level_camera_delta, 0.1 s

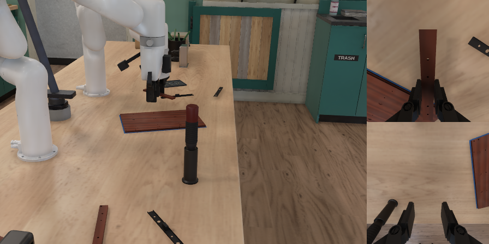R -88 383 1220, 0 100 0, 9 0 100, 45. L -94 514 1686, 0 100 0, 65 0 76, 20. Camera 593, 1 37 93, 100 -2 0

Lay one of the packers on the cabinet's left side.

R500500500500500500500 L503501446500518500480
